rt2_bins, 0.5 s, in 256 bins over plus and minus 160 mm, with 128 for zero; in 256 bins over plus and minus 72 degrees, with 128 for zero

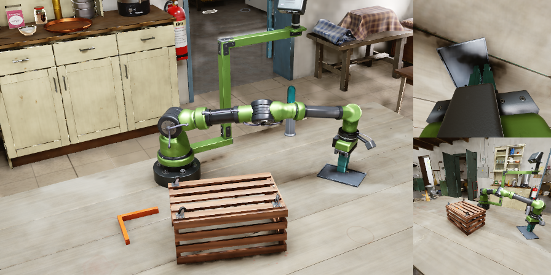R 259 531 16, -6 -4 -100, -51 86 0, 10. Camera 1514 -548 981, -81 36 -46, 42 90 -4

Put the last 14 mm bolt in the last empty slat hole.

0 128 127 127 128 128 128 222
